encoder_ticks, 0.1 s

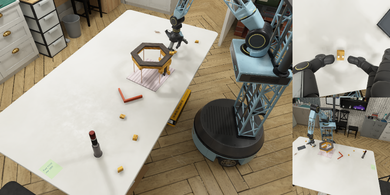R joints 21 43 -10 117 10 21 85, 551 -295 30, -3 -5 -100, -55 -83 6, 36, tips 0 -31 158, 30 125 157, 0 28 161, -30 125 157. Torso joints 505. Base. Camera 581 1306 1154, 9 -67 -73, -99 -13 0
2288,2540,1934,3376,2166,2286,3019,36,0,-31,158,30,125,157,0,28,161,-30,125,157,505,0,0,2048

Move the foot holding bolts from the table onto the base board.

2293,2554,1939,3375,2168,2273,3013,36,0,-31,158,30,124,157,0,28,161,-30,124,157,505,0,0,2048
